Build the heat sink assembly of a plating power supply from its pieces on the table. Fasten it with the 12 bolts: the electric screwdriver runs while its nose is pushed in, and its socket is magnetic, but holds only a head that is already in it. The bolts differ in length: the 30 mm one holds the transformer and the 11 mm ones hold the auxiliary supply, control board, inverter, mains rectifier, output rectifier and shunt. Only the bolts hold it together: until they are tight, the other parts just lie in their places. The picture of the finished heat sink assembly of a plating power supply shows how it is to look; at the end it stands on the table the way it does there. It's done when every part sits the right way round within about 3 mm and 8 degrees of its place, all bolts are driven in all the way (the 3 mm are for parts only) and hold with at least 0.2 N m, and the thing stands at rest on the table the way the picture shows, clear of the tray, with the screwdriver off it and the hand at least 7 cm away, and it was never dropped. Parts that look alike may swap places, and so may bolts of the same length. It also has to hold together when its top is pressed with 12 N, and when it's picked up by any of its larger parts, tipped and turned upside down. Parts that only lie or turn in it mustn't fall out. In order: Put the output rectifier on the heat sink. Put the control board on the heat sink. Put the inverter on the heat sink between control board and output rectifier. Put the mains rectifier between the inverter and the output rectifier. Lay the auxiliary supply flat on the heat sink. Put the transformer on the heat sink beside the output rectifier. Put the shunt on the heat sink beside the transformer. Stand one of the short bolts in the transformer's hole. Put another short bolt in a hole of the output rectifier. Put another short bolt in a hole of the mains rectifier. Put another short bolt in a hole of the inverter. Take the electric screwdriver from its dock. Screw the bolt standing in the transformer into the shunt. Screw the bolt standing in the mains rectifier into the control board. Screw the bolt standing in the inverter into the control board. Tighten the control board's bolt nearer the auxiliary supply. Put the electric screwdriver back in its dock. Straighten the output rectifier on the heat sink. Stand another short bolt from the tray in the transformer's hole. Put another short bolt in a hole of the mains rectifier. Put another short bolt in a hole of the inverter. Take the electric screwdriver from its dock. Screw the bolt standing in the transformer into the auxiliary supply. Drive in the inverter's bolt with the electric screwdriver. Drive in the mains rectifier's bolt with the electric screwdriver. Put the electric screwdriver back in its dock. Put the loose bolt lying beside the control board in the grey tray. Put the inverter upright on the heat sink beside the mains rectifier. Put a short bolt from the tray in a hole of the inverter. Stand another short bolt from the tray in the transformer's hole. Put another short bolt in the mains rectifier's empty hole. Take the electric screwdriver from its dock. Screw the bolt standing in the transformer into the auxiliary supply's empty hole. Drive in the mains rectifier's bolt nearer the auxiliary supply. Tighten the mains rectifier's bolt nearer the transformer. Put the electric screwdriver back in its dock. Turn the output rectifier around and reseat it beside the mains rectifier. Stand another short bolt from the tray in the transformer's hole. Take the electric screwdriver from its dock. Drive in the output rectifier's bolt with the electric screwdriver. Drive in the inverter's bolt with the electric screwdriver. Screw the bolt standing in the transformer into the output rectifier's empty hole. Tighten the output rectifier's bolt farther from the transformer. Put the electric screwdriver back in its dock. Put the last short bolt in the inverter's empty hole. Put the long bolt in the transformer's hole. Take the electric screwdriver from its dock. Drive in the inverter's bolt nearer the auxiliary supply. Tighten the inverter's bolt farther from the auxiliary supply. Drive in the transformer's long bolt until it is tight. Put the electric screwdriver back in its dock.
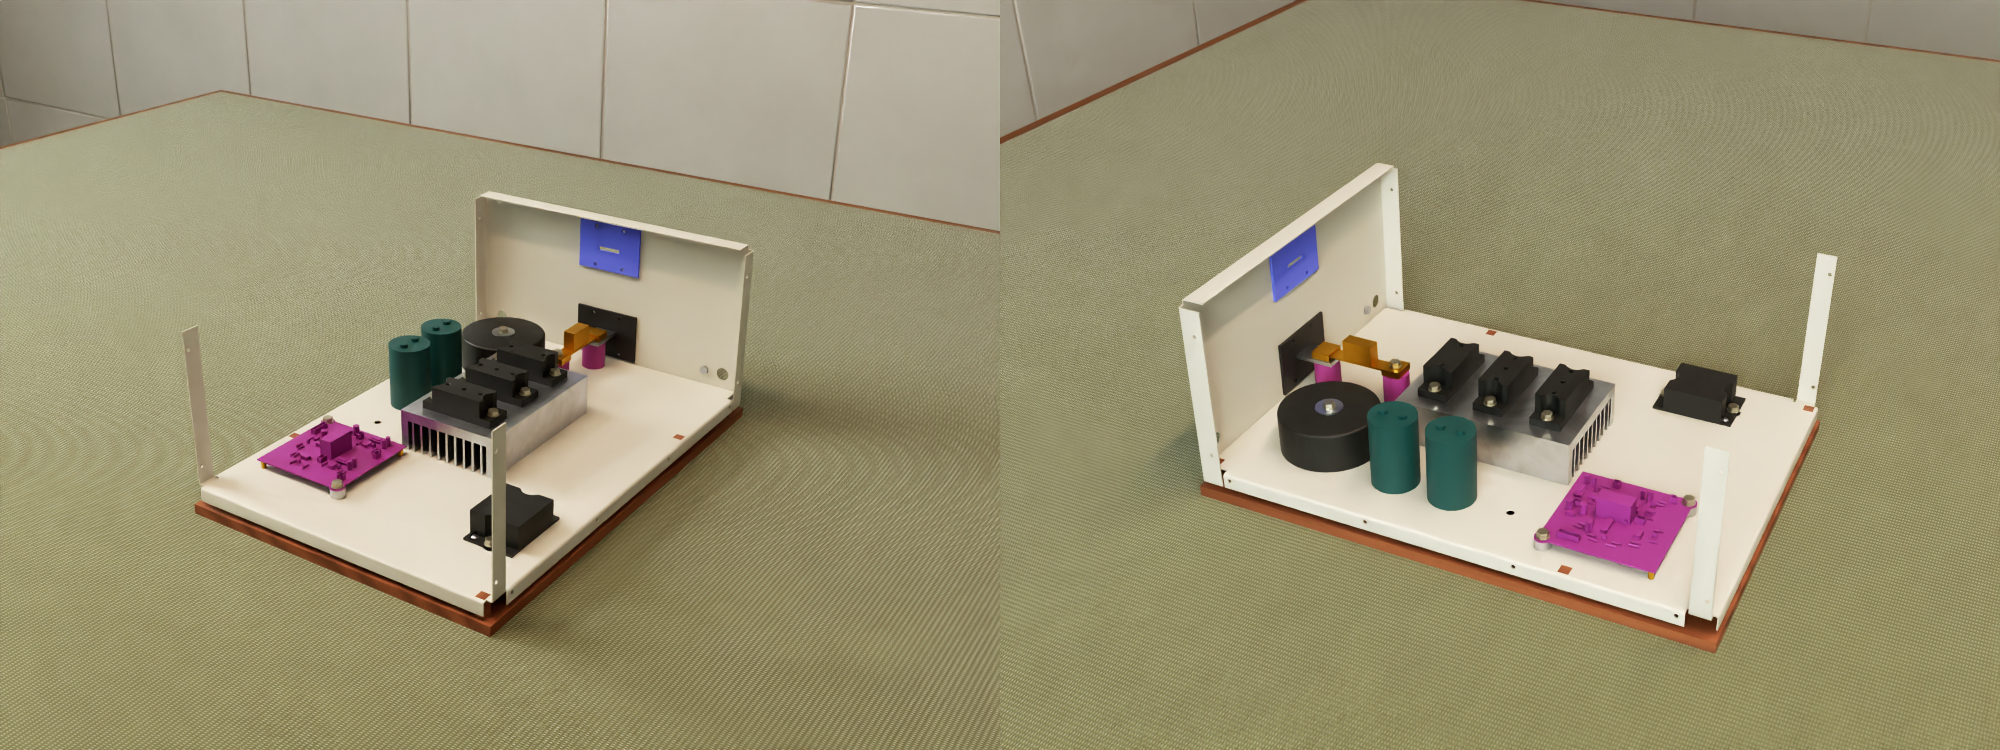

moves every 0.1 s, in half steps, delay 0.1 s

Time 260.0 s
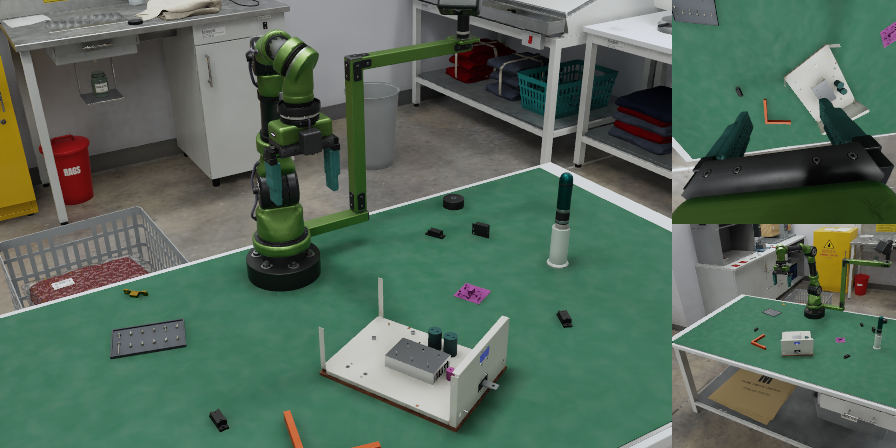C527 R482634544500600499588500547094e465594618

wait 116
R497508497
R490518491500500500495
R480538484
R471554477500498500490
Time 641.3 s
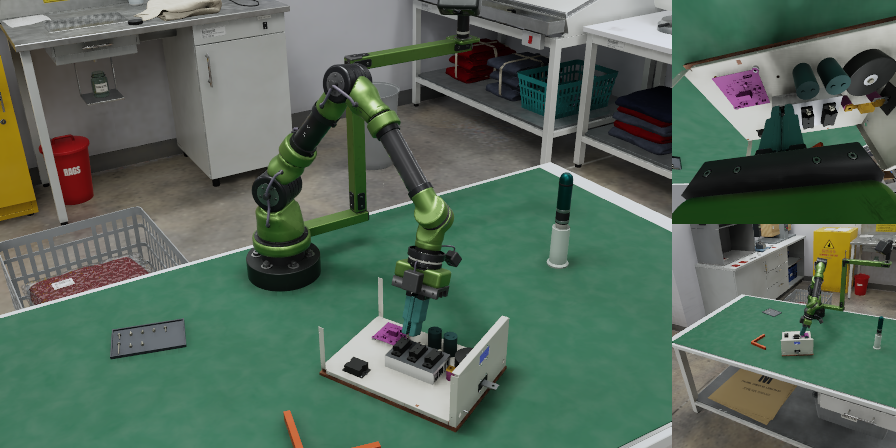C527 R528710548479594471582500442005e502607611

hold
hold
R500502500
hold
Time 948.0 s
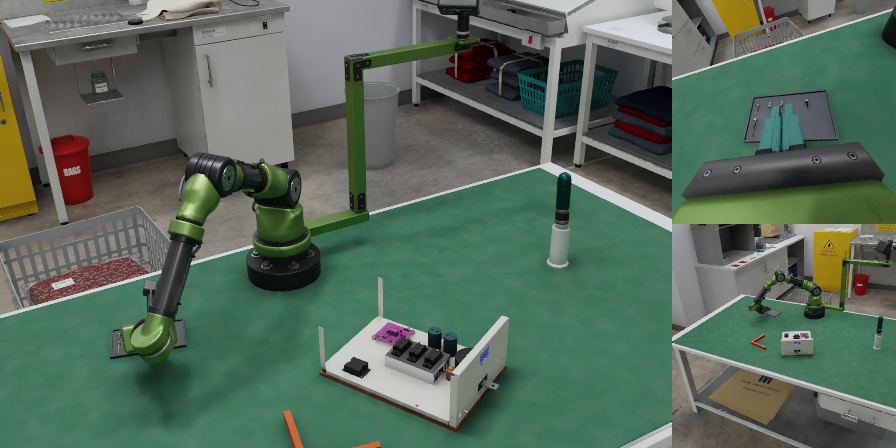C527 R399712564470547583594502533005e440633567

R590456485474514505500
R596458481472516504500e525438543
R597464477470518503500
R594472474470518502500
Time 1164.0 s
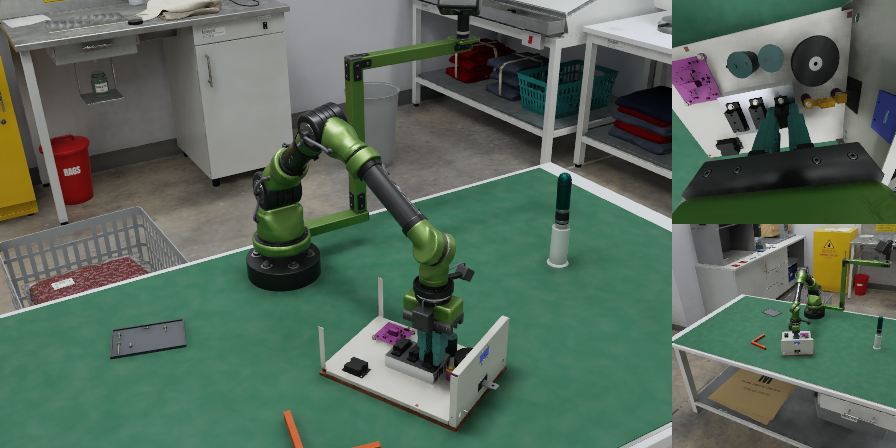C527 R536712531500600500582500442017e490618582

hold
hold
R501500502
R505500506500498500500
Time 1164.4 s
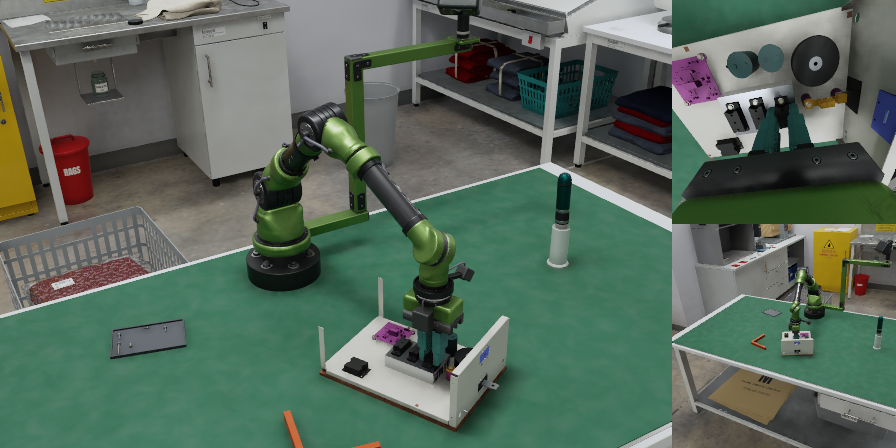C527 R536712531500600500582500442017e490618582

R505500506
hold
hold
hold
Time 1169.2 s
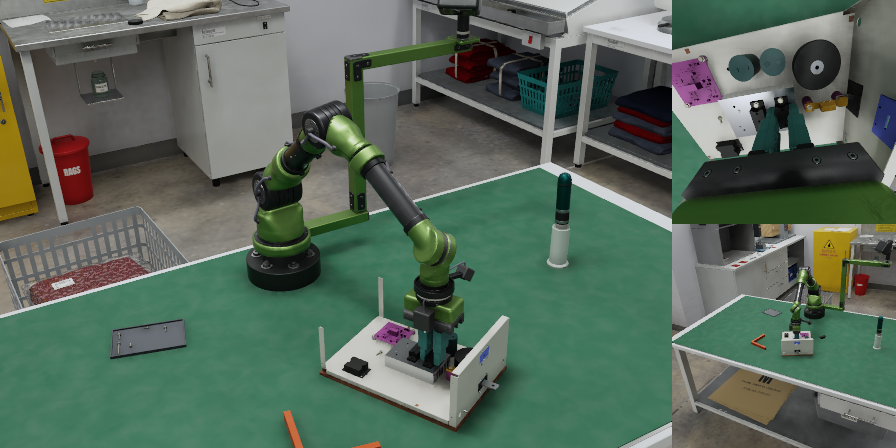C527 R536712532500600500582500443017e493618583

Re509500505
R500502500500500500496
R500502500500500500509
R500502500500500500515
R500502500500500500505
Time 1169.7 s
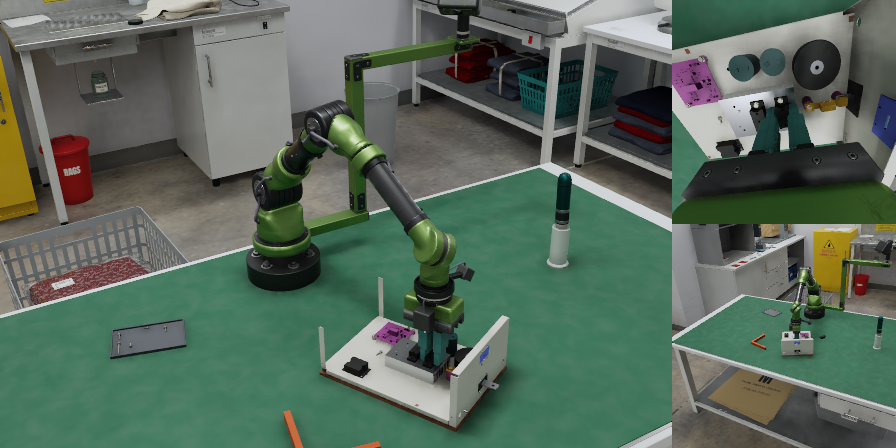C527 R537712532500600500582500443017e493617584

R500500500
R498500501502500501497
R498500501502500501497
R500500500500500500500
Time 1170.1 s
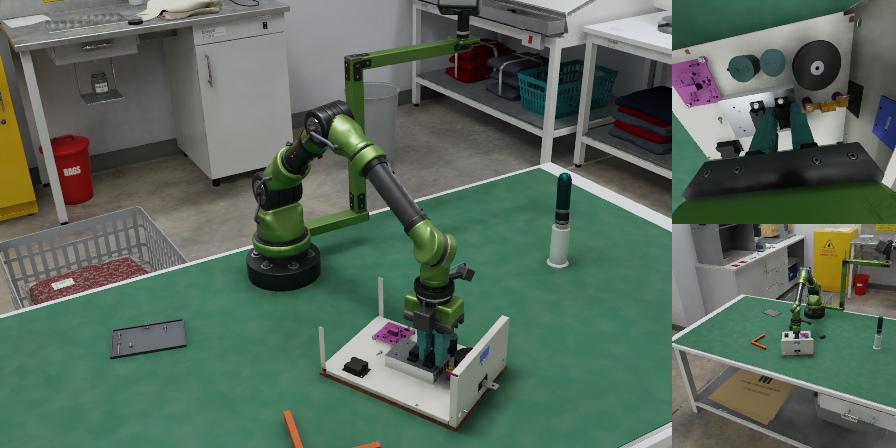C527 R536712532500600500582500443022e493618584

R500498500
R500492500
R500484500500500500497
R500474500
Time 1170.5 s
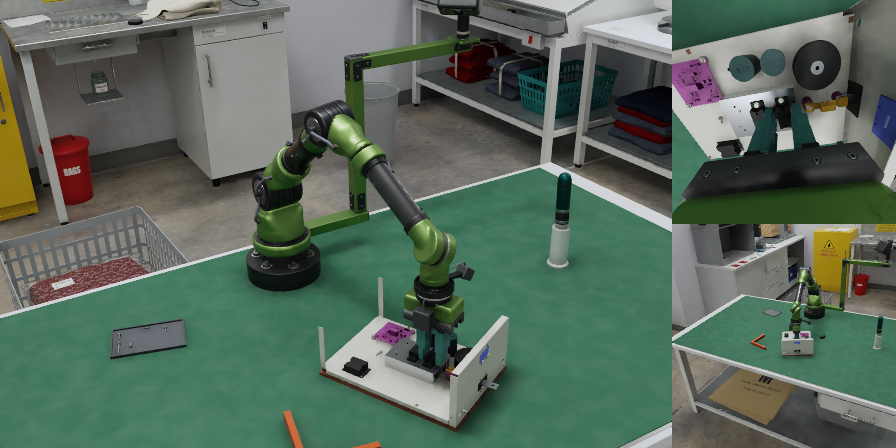C527 R536712532500600500582500443024e493617584

R498468499
R501472498
R501482498500500500519
R500490500
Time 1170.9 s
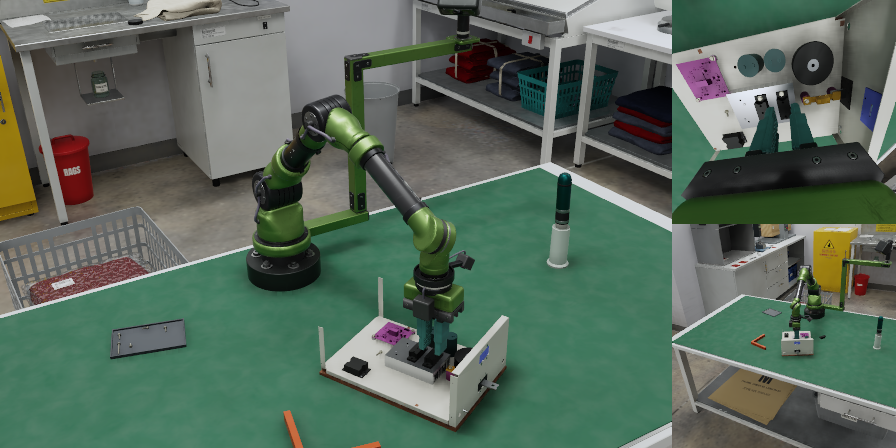C527 R536706532500600500582500443021e492615586

hold
hold
hold
hold
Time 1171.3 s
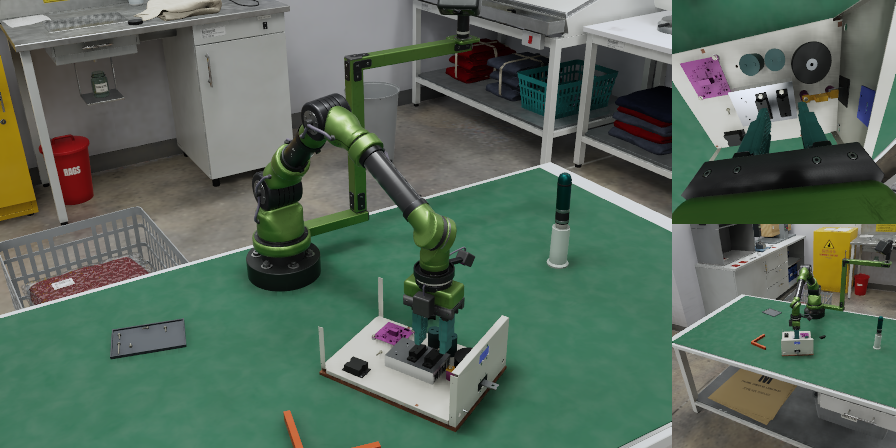C527 R536705532500600500582500443040e492615586

hold
hold
hold
hold
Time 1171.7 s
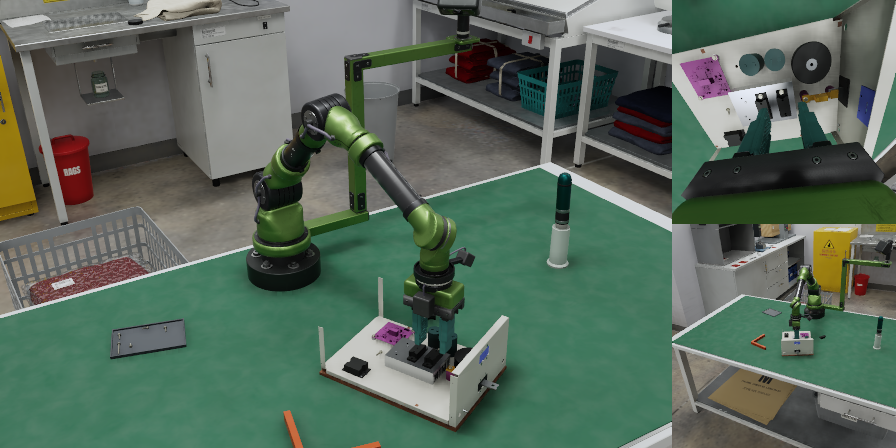C527 R536705532500600500582500443040e492615586

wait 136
R500500500500500500496
R495498503500502500500
R487494509500504500500
R471488519500510500507
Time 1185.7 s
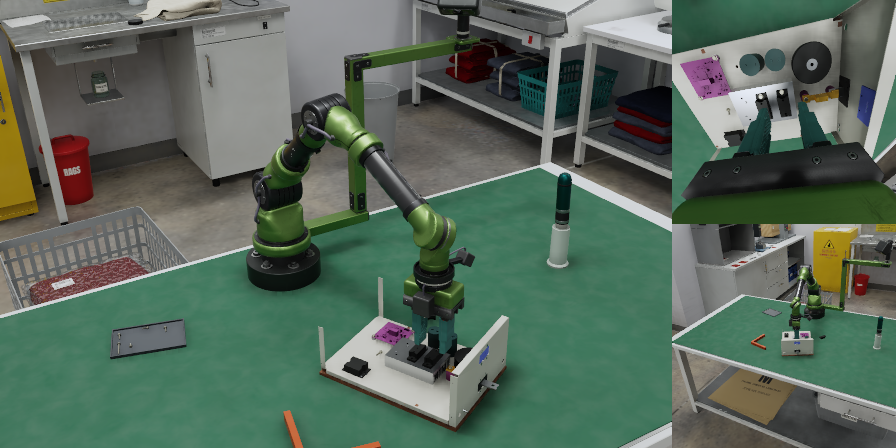C527 R536705532500600501582500443039e492615587

R455484530499518502500
R440490538499524502500
R432502546500528500500
R432518544500528500500
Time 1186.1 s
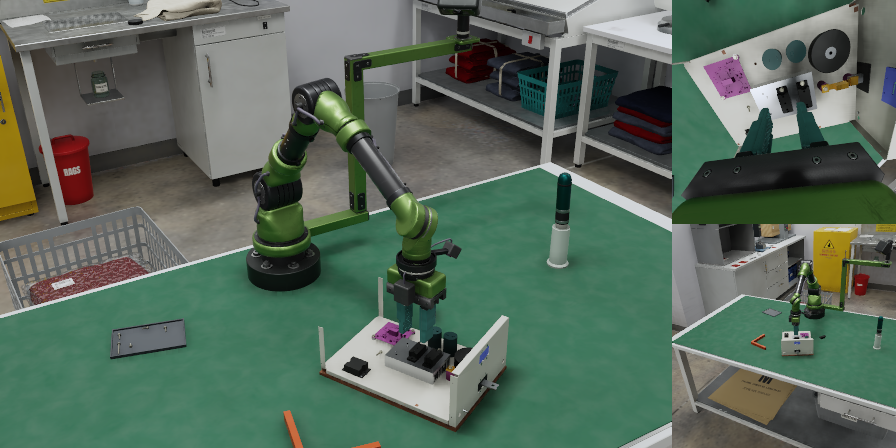C527 R527702538500600500575500433036e487608593

R442532539500524500500
R458536527502516501500
R475528515501510502500
R489516507
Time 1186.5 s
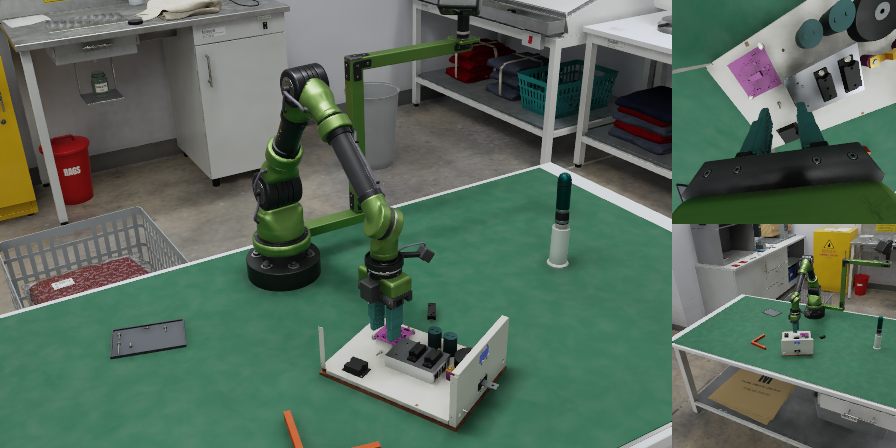C527 R515708546500600500562500422036e482603598

R497508503500502500500
hold
hold
hold
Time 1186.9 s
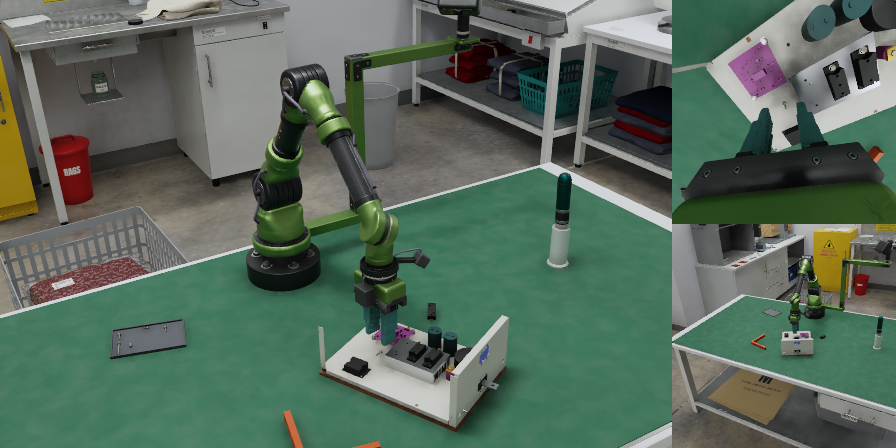C527 R514710547500600500560500420036e482603598

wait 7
R500500500500500500495
hold
R500500500500500500495
hold
R500500500500500500495
hold
R500500500500500500495
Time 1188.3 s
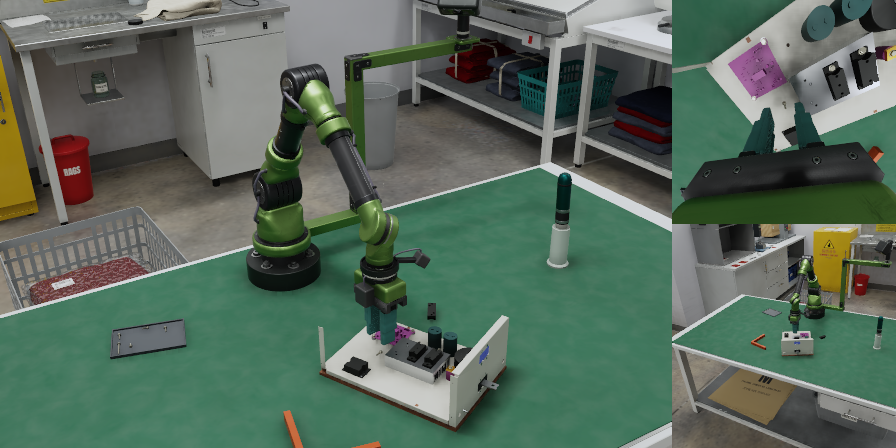C527 R514710547500600500560500420031e482603598

hold
R500500500500500500495
hold
R500500500500500500495
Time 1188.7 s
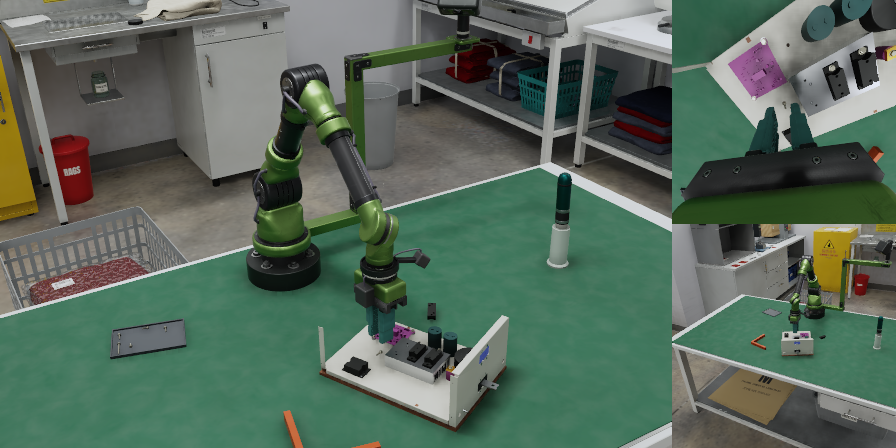C527 R514710547500600500560500420021e482603598

hold
R500500500500500500495
hold
hold
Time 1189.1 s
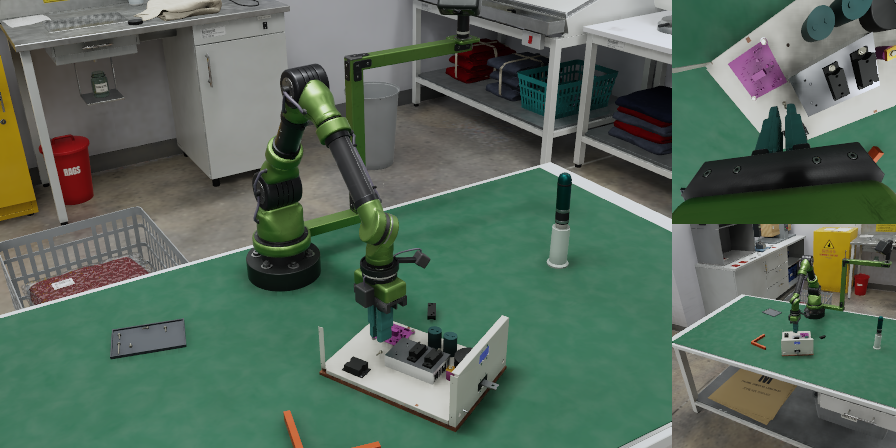C527 R514710547500600500560500420011e482603598

R500506500500498500500
R502514501
R502524501500498500500
R500528500500496500500
R500530500
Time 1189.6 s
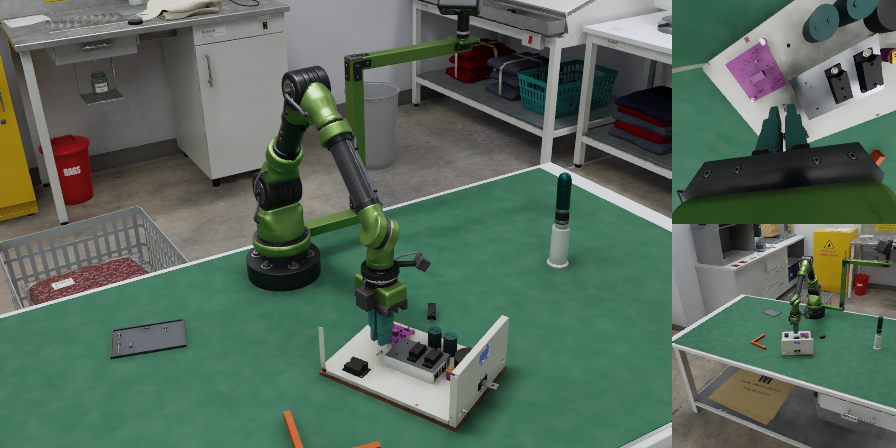C527 R514713547499600500561500421011e483604596

R500528500
R500518500
R500510500
hold
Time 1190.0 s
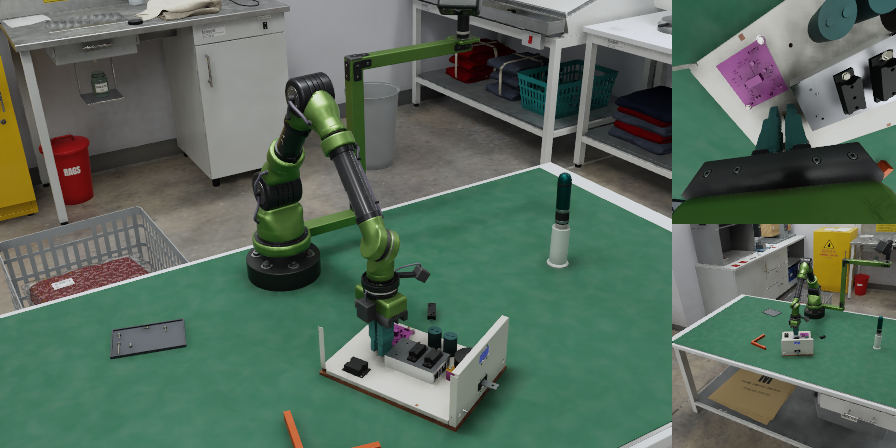C527 R514718547499600500562500422011e485606594

hold
hold
hold
R500500500498500499497
hold
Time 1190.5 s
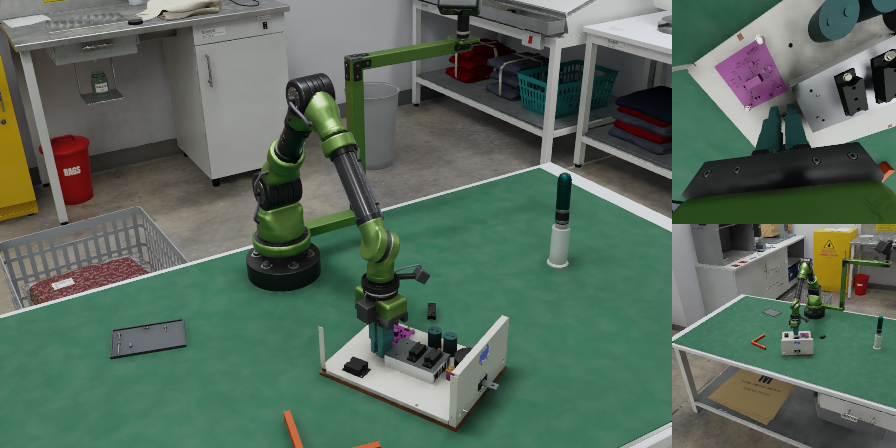C527 R514719547500600500562500422011e485607593

R500500500500500500508
R500500500500500500497
hold
hold
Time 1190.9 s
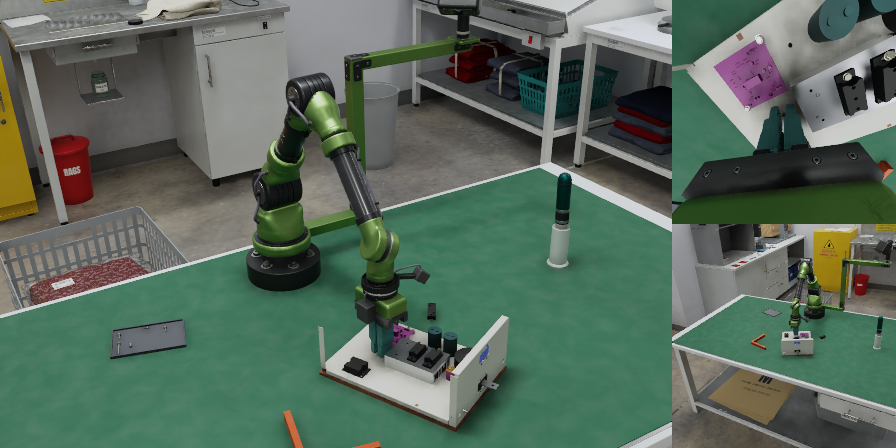C527 R514719547500600499562500422009e485606594

hold
hold
hold
hold
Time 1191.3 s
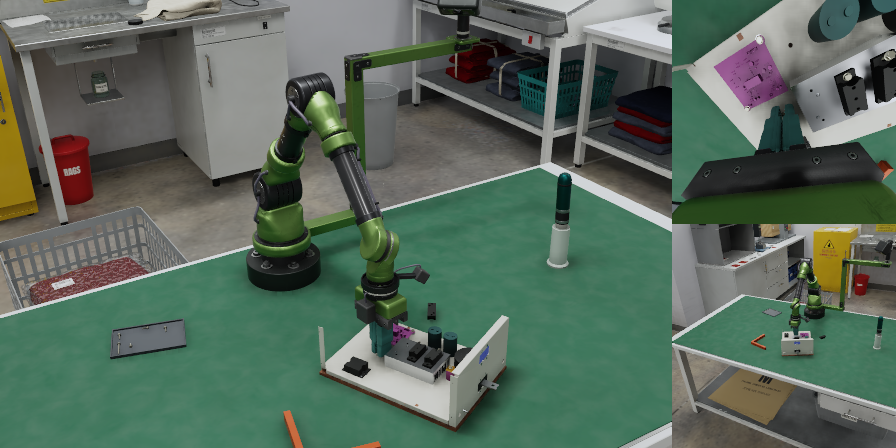C527 R514719547500600499562500422006e485606594

hold
hold
hold
hold
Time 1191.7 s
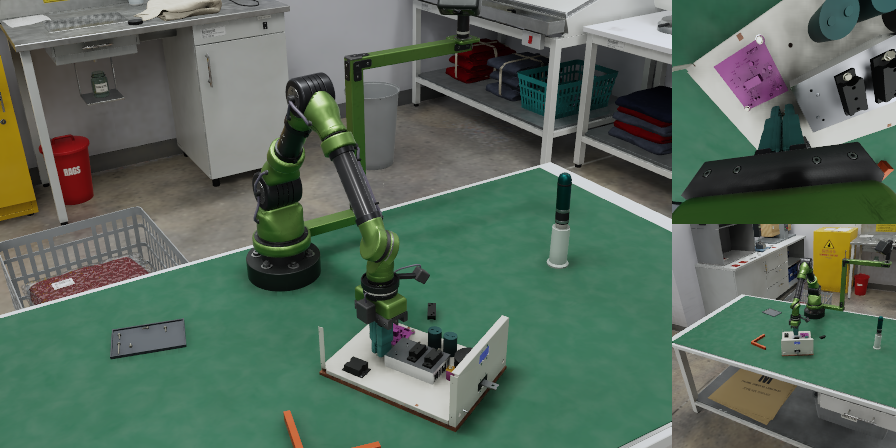C527 R514719547500600499562500422006e485606594

R500498500
R500494500
R500486500
R500476500
R500470500
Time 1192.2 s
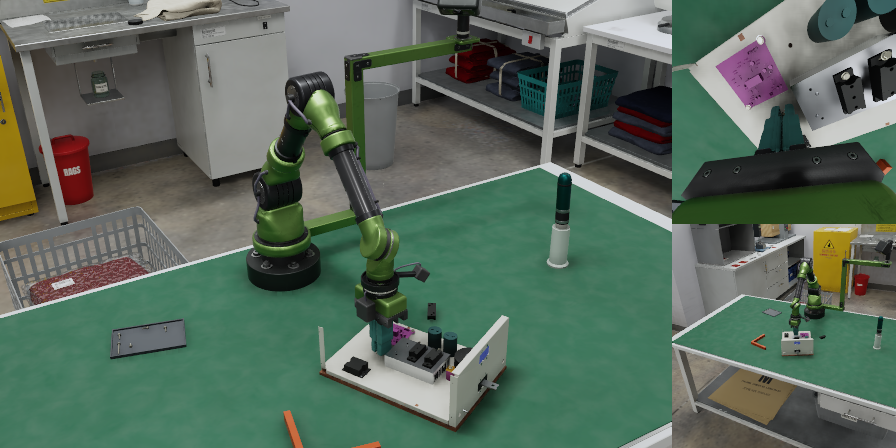C527 R514717547500600499562500422006e484606594

R500470500
R494474500
R480484502500504500500
R461494505500510500500
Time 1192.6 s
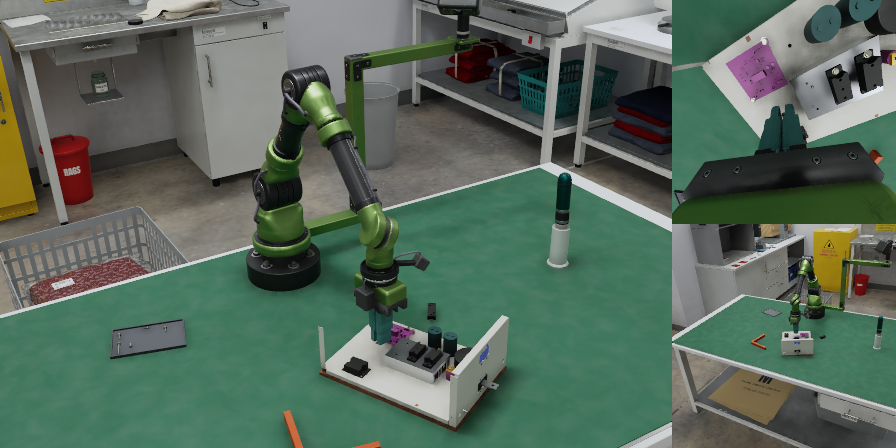C527 R514711547500600499562499422006e482603598

R439500509500514500500
R420504509500516500500
R407506510500518500500
R402508506502518501500
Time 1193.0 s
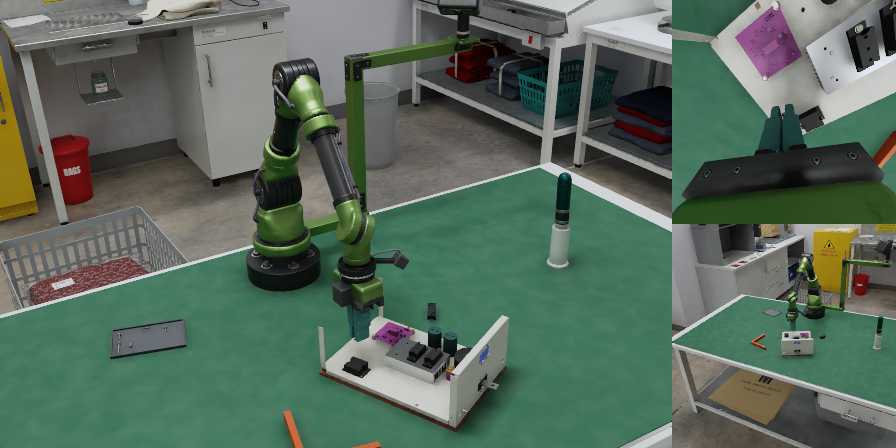C527 R501711549500600499555499416006e477601601

R400508499502518501500
R399508495499518502500
R398510490499520502500
R398512490500520500500
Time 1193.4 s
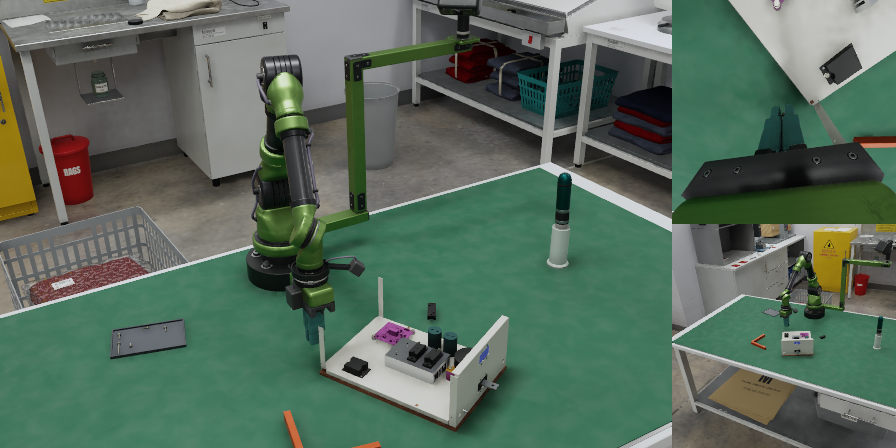C527 R480713549500600499543499410006e471599602

R402512493500522500500
R404510500500522500500
R403508509499522502500
R402508512499522502500
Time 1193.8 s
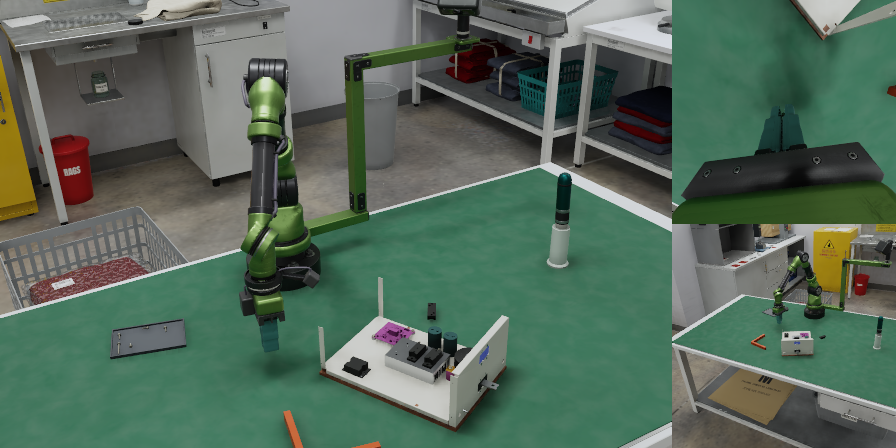C527 R459715548500600499528500404006e465600599

R403508517500522500500
R404508521500522500500
R404510528502522501500
R406510534501522502500
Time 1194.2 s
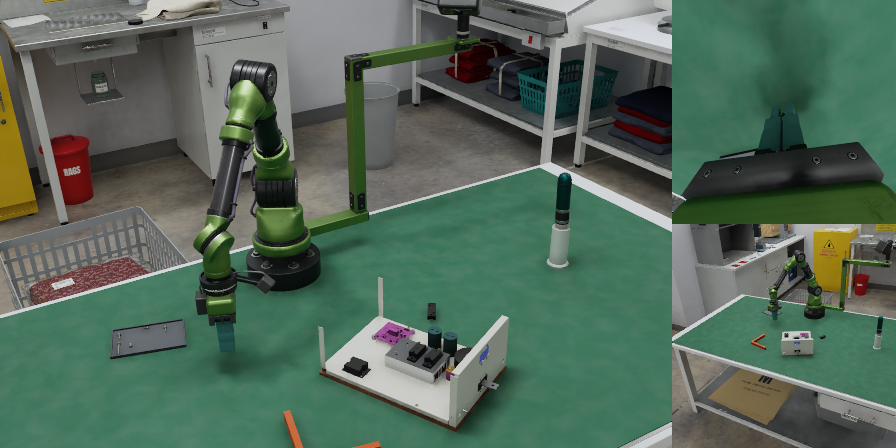C527 R438717551500600499512499401006e458600598

R409508539499522502500
R414510543500522500500
R422512543500520500500
R437512537499516502500
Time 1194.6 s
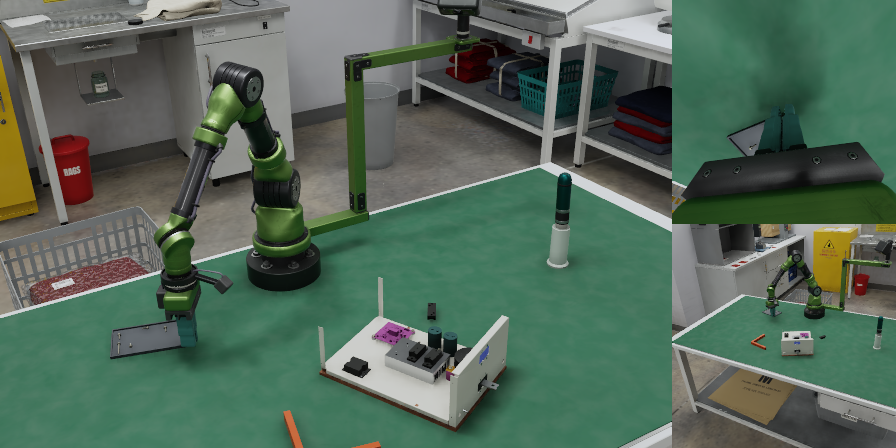C527 R419719559499600500495500400006e450601597

R458512527499512502500
R478512516
R489508507500502500500
R498504501
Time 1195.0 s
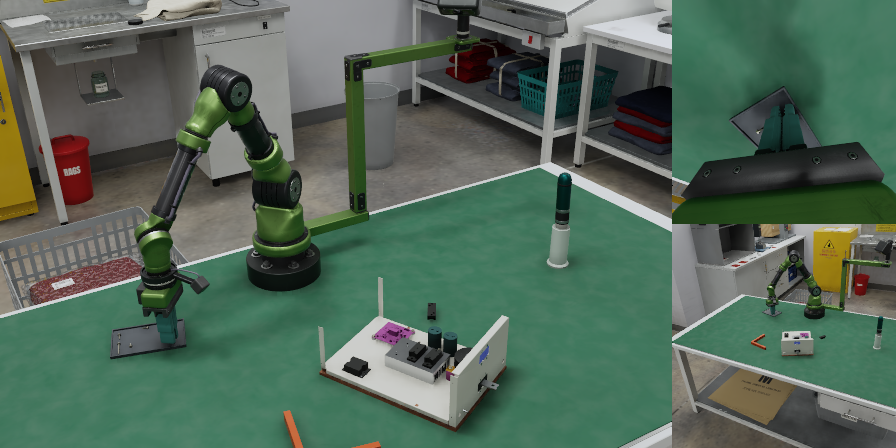C527 R409721566499600500486499401006e446603597

R500502500
hold
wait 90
R500500500500500500505
hold
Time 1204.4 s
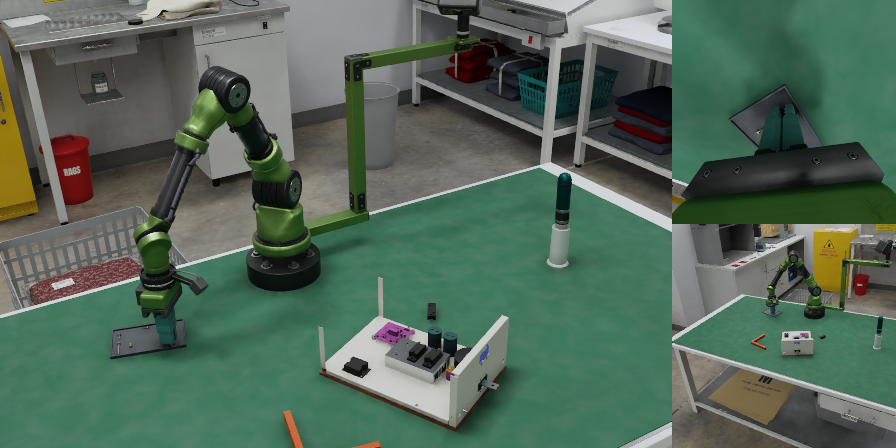C527 R408722566499600500486499401006e445603596

hold
hold
hold
R502496501
